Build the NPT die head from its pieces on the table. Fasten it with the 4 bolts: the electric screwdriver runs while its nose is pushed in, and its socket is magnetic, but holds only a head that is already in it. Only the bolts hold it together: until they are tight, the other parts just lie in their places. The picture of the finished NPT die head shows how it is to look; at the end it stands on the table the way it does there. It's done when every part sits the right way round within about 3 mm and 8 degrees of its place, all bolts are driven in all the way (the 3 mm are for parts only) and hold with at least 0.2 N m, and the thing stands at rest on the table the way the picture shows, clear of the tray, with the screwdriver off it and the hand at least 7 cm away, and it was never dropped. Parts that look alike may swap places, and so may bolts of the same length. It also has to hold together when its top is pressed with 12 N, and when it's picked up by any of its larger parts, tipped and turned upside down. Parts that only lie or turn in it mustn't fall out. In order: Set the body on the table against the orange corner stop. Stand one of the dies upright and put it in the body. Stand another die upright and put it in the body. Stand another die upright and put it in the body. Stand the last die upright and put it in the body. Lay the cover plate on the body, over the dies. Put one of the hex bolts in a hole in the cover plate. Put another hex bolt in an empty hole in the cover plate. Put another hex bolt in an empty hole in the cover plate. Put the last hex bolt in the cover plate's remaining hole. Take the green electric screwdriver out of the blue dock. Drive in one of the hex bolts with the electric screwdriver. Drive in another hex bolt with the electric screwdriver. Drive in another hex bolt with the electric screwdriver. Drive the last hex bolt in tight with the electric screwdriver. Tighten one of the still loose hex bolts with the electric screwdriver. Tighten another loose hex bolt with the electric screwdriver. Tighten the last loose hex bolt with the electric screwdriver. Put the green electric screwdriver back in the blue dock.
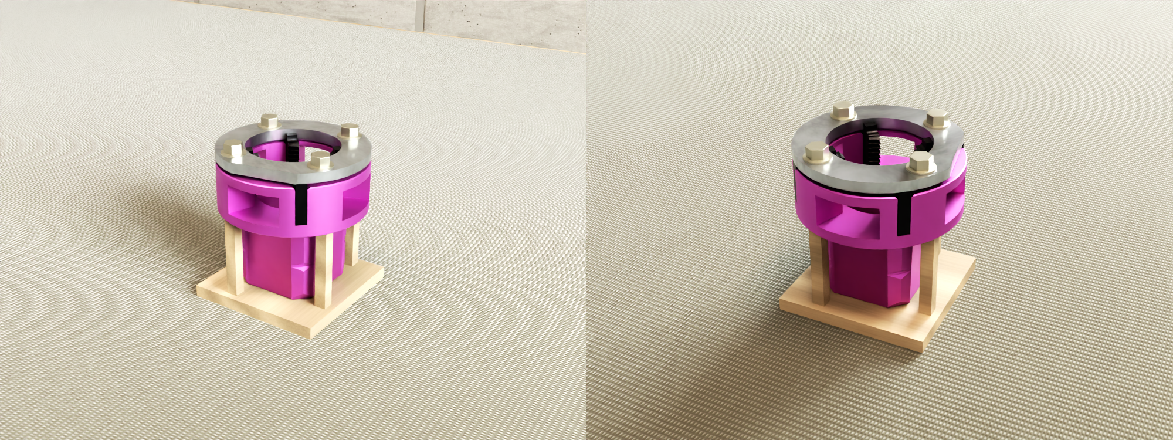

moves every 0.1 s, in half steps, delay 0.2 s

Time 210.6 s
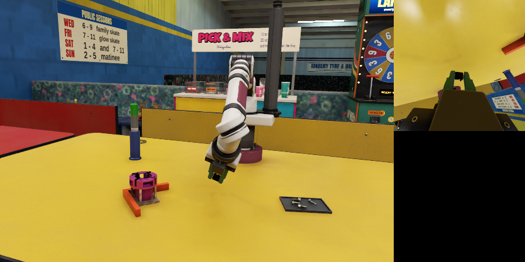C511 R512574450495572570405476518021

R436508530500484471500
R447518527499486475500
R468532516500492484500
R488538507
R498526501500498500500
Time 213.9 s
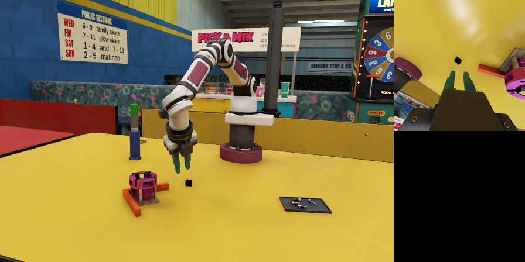C511 R492569455503584555417532454020

R501496502484472483500
R503498503482472484500
R503500503482470484500
R505500504482470484500
R506502502481470486503
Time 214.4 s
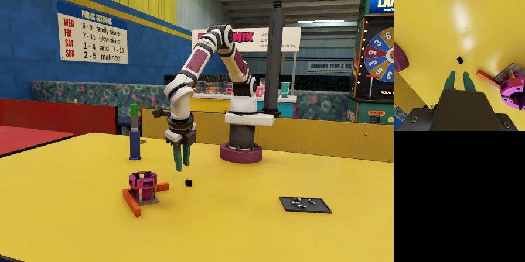C511 R492568456503590543437535430020

R508506502480472490500
R508508502480472490494
R508510502477470492500
R510510503477470493500
R510510503476472495500
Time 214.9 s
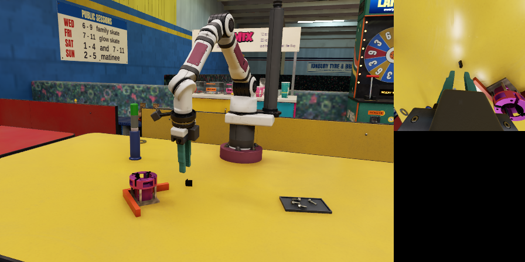C511 R494570457503597526464525410023

R510510503478472498500
R508510502479474500500
R505510504481480503500
R503514503485486502500
R503516503492492500500
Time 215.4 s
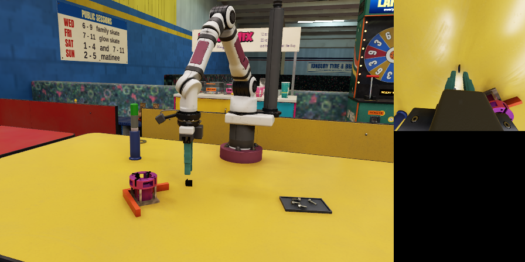C511 R496573458501600505489505401017

hold
R500502500
hold
hold
hold
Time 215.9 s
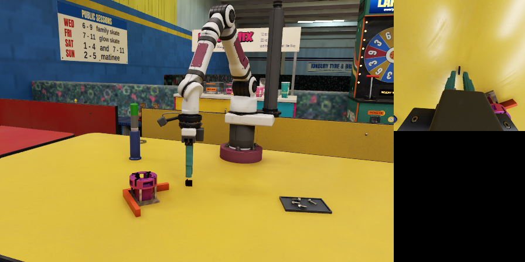C511 R497575458500600500494500400017

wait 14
R500508500
R502520501
R504522501
R502514501
R500508500
hold
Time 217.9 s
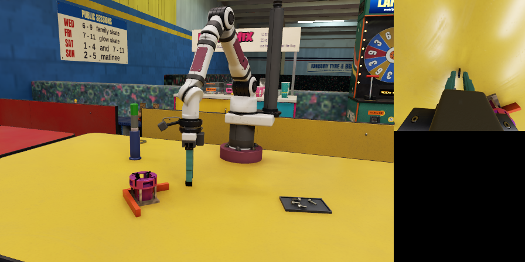C511 R497579458500600500494500400017

hold
R500498500499500502493
hold
R500500500500500500500
R500500500500500500496
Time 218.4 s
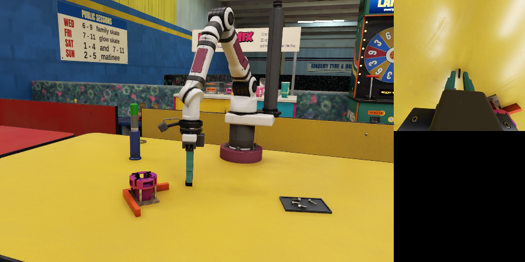C511 R497579458500600500494500400016

hold
R500500500500500500497
hold
hold
hold
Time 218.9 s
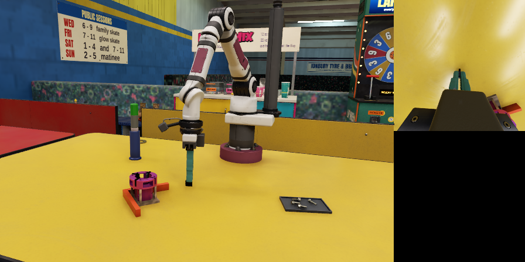C511 R497579458500600500494500400004

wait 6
R498492499
R498472499
R491458489500502500500
R477452471500506500500
R464454452502508499500
R451460436502512501500
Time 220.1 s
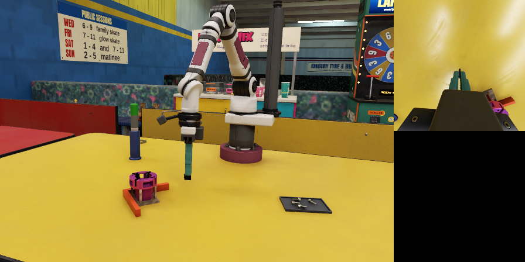C511 R495573457500600499493499400004

R443468430499514502500
R439470429498516501500
R440474431498518501500
R448478442498518501500
R459488455498516501500
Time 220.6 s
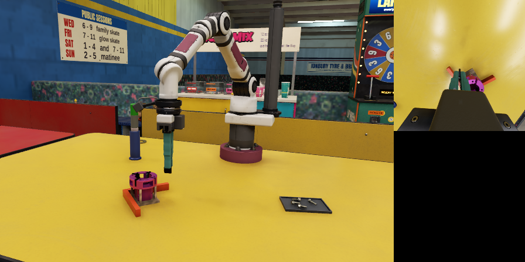C511 R481562439500600501480501402004

R473504472498510501500
R484510483
hold
R498502499500502500500
hold
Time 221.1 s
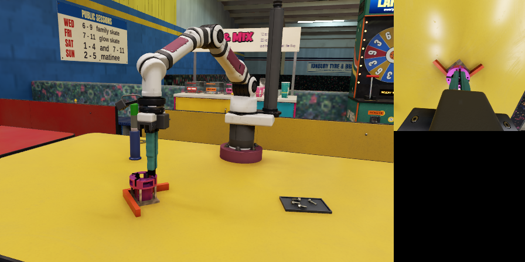C511 R473561430500600500471500404004

R500502500500500500500
hold
hold
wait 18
R500504500
R498508499
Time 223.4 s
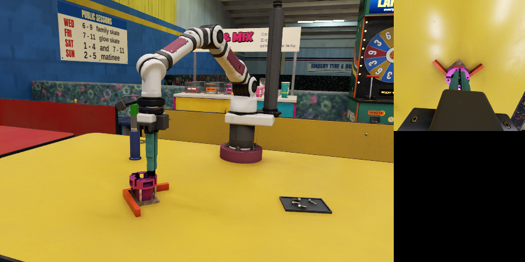C511 R473561430500600500470500404004

R498510499
R500512500
R501514498
R501514498
R500512500
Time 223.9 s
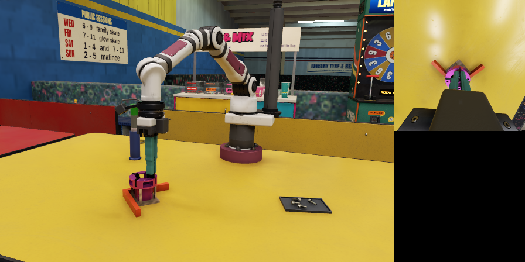C511 R473564430500600500470500404004

R500508500
R500504500
R500502500
R500502500
hold
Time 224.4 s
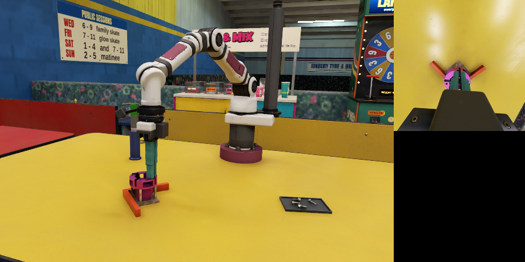C511 R473566430500600500470500404004

hold
hold
hold
R500500500500500500514
R500500500500500500509
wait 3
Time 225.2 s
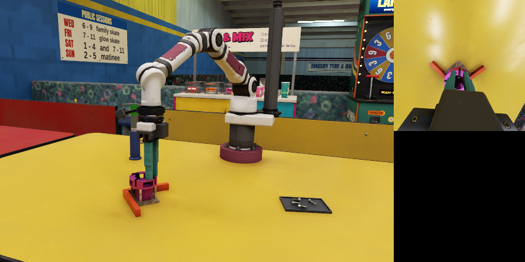C511 R473566430500600500470500404018

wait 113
R500484500
R499462502500500500505
R492444508500504500500
R481436517500508500509
R468440533500514500500
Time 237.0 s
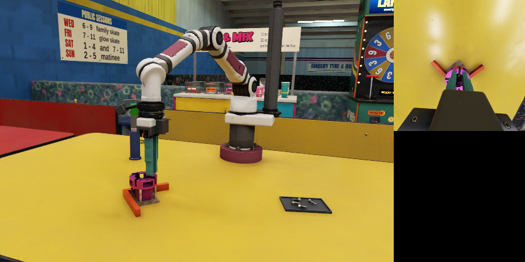C511 R473563430500600500470500404013

R453446549500522500508
R440454564502528501500
R433462575502532501509
R434466581502534499500
R439468585502534499508
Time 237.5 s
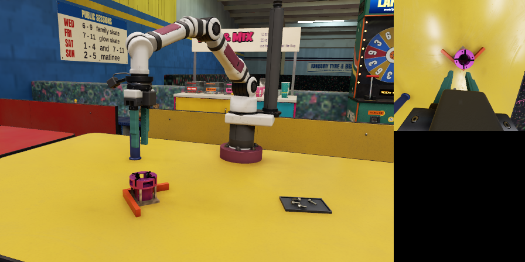C511 R462547441499600499455499411030

R442468588502534501500
R445468591502534501509
R453468595502534501500
R458470598502534501509
R461470601502536501500
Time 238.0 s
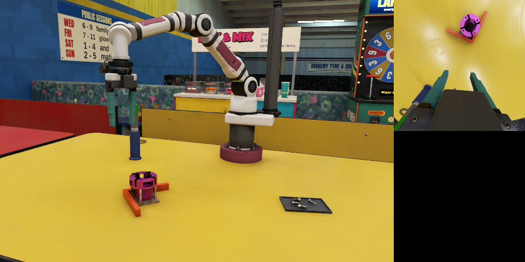C511 R444536466500600499427499432056

R465470602502536501509
R471468604502536499500
R477466604502536499506
R483468605504536501500
R489470607504536501500
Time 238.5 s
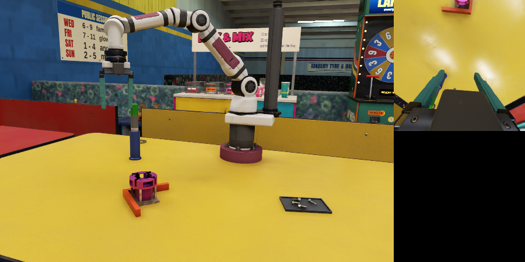C511 R435529491500600499410499457074

R493474606502538499500
R497478607502538499500
R497486607502538499500
R498494610502538499500
R499508608502538499500
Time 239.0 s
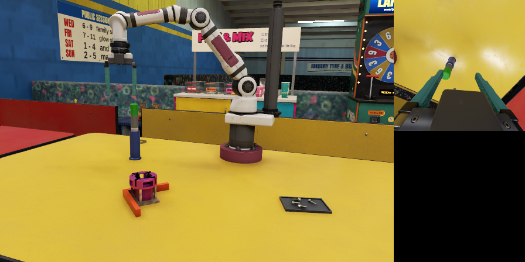C511 R432521520500600499400500491080

R497520607504538501500
R495536605504536501500
R495550598502534499500
R495564592502532499500
R495574586502528499500
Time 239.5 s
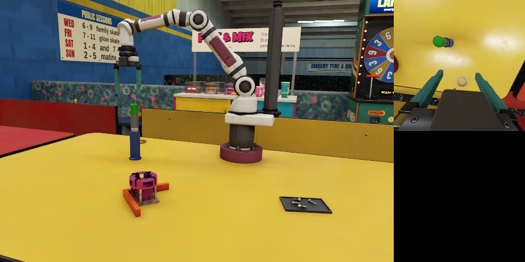C511 R431525552500600500404500529080

R495582577502524501500
R494588573502522501500
R497590570502522501500
R501588565501522502500
R504588559501522502500
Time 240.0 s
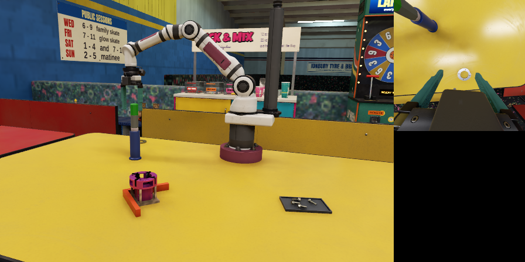C511 R430544572501600500414501550080

R509586557501520502500
R512580547501518502500
R511572536502514501500
R508560523502510501500
R503546511
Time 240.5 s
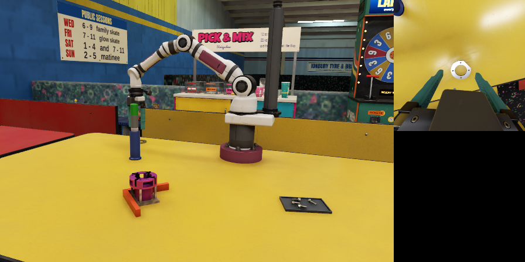C511 R431567588500600499425501566080

R501528504
hold
hold
hold
hold
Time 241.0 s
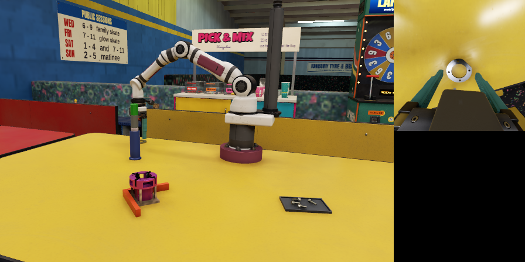C511 R432577591500600500428500569080

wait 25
R500502500
R502512501
R504522501
R502524501
R500522500
R500516500
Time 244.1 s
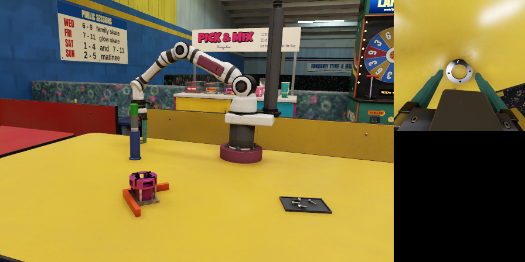C511 R433580591500600500428500569080

R500510500
hold
R500500500500500500493
hold
R500500500501500502493
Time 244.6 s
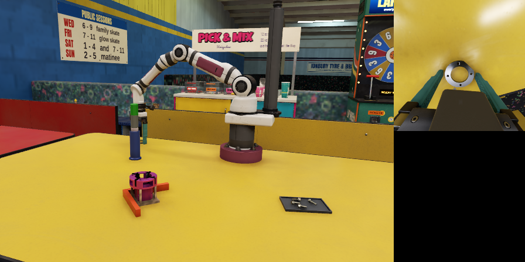C511 R433583591500600500428500569080

R500500500501500502493
R500502500500500500500
hold
R500502500500500500493
hold
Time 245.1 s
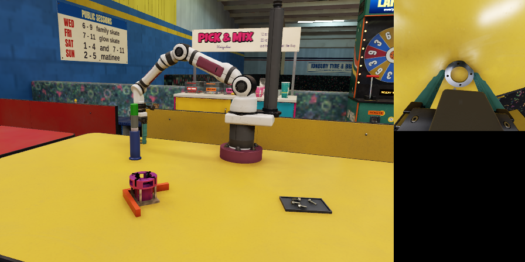C511 R433583591499600500428499569072

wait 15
R500494500
R500476500
R501454496500502500500
R504436487
R507424475500504500500
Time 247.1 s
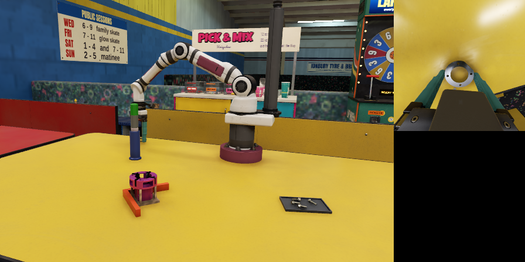C511 R433580591499600500428499570072

R510418463499508498500
R514414452499510498500
R514414444499510498500
R514414435499512498500
R514414429498514499500
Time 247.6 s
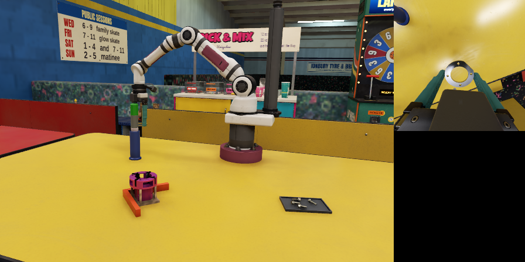C511 R435558582498600501433498574072

R513418423498514499500
R515426419499514498500
R518430414499516498500
R520438408496518499500
R521448404496518499500
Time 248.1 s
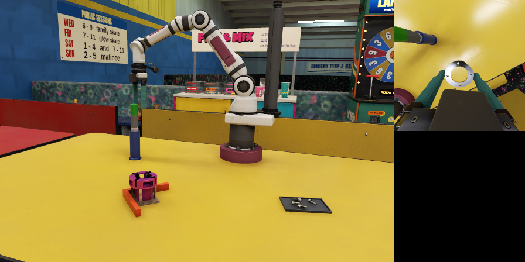C511 R439536561499600501443498582072

R521454402499520498500
R522460398499520498500
R522470394496520499500
R523476390496522499500
R523482390498522499500
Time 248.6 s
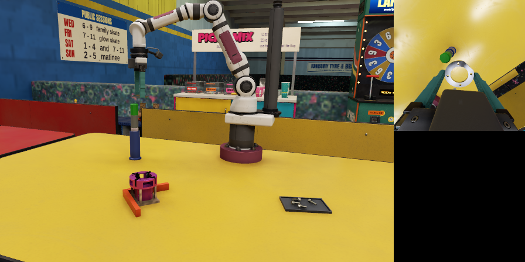C511 R445523535499600501459499591072

R523486390498522499500
R521488389496522499500
R519492389496522499500
R516496390498522499500
R516500390498522499500
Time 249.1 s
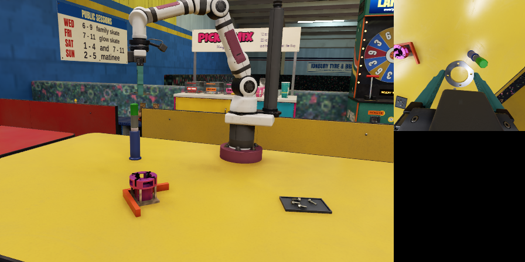C511 R451519505499600501479499598072

R515506388496520501500
R514514390496520501500
R514526392496520499500
R513536396498520499500
R512548399498520501500
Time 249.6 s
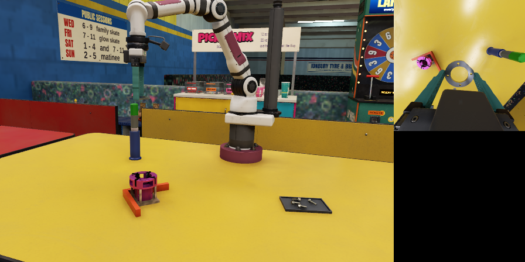C511 R455521476499600501499499600072

R512560406496518501500
R509572415496514501500
R507580423498512501500
R507584429498512501500
R506582435498512501500
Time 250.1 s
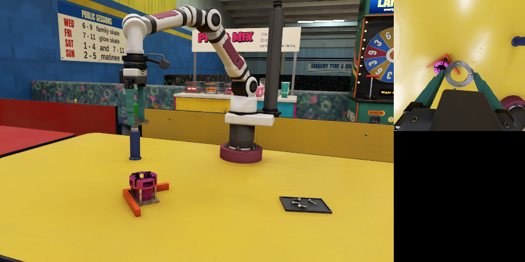C511 R458537451500600501515499599072

R504574443498512501500
R503566451498508501500
R503550468498506501500
R503536482
R502518492
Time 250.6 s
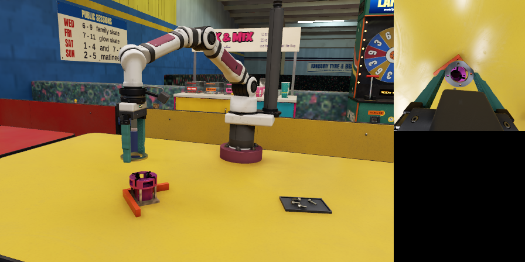C511 R460557436500600501524499597072

R499504498498500499500
hold
R500500500
hold
hold
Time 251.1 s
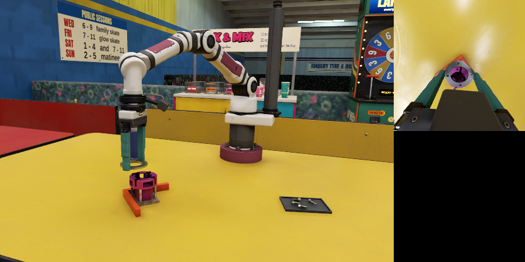C511 R460560434499600499525501597072

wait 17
R511504497
R523510492
R526514491
R523514492500498500500
R516512496
R509510498
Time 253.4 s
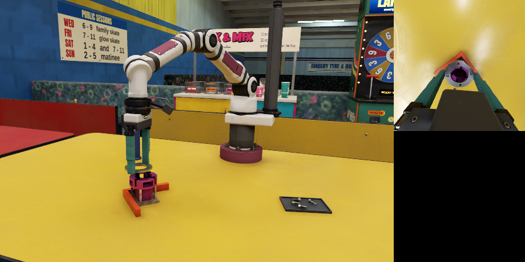C511 R464562433499600499525501597072

R504508499
hold
hold
hold
hold
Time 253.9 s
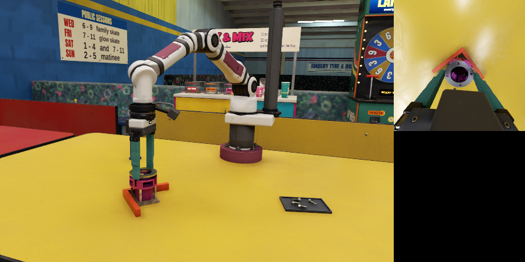C511 R466565432499600499524501597072

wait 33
R500502500500502500500
hold
R500504500
R502504501
R502504501
R500502500
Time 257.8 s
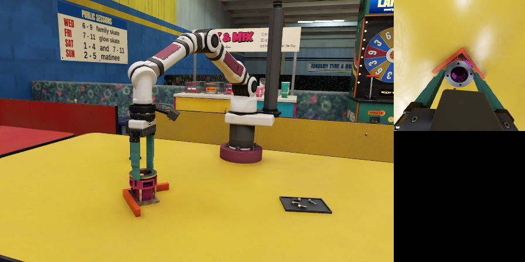C511 R466566432499600499525501597072

hold
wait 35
R500500500500500500514
R500502500
hold
hold
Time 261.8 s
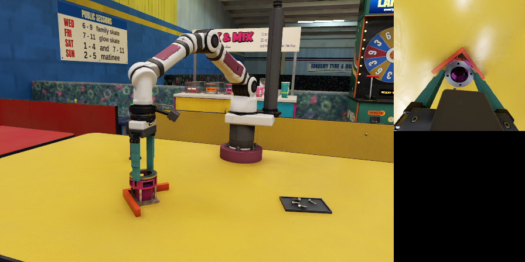C511 R466566432499600500525501597072

hold
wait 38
R500494500
R500486500500502500500
R500484500500506500500
R498490499500508500500
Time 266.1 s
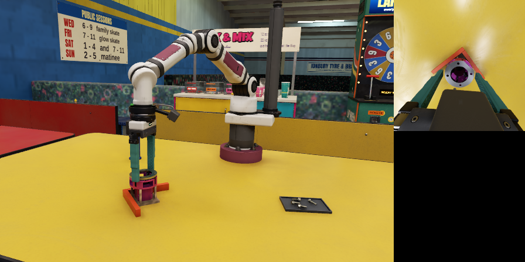C511 R466566432499600499525501597080

R500496500500506500500
hold
R500500500
R500500500500500500460
R500500500500500500460
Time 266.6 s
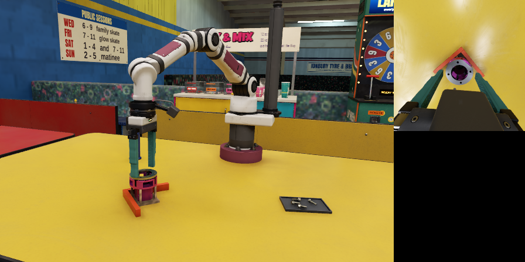C511 R466564432499600499530501595080

R500500500500500500460
R500500500500500500460
R500500500500500500460
R500500500500500500467
hold
